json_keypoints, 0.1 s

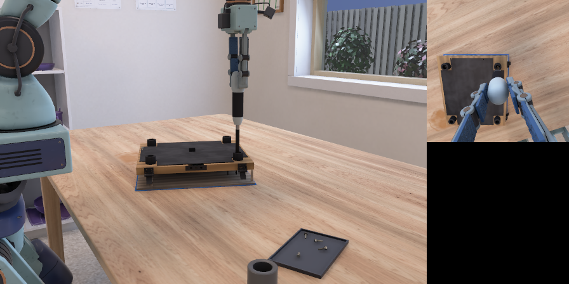R 563 51 277, 1 0 -100, -13 -99 0, 36. Base. Camera -43 -867 375, 48 84 -24, 87 -50 -1
{"arm": {"points": [562.1, 50.6, 397.4, 566.5, 78.2, 277.4, 559.3, 23.0, 277.4]}, "base": [0.0, 0.0, 0.000]}

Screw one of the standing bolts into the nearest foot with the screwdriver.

{"arm": {"points": [562.7, 48.3, 396.4, 566.6, 70.7, 276.3, 560.6, 25.1, 276.4]}, "base": [0.0, 0.2, 0.000]}
